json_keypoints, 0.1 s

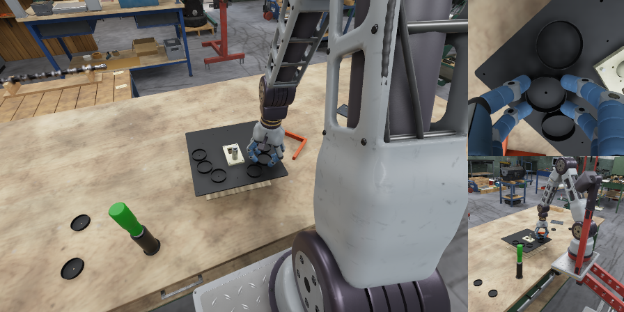R 674 -98 103, 0 0 -100, 67 74 0, 35, tips 19 -25 146, 18 26 146, -18 26 146, -18 -26 146. Base. Head -21 48. Camera 287 162 614, 63 -24 -74, -36 -93 0
{"arm": {"points": [674.1, -98.5, 223.0, 656.1, -118.5, 102.8, 692.9, -77.6, 103.1], "thumb": [18.9, -25.4, 146.3], "index": [18.4, 25.6, 145.9], "middle": [-18.4, 25.7, 145.8], "ring": [-18.4, -25.8, 145.8]}, "base": [0.0, 0.0, 0.000], "head": [-0.365, 0.838]}

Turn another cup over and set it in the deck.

{"arm": {"points": [674.3, -98.6, 220.9, 660.9, -113.1, 100.9, 688.0, -83.1, 101.0], "thumb": [18.7, -17.3, 144.3], "index": [18.4, 14.4, 142.8], "middle": [-18.4, 14.4, 142.7], "ring": [-18.4, -14.8, 142.9]}, "head": [-0.367, 0.839]}
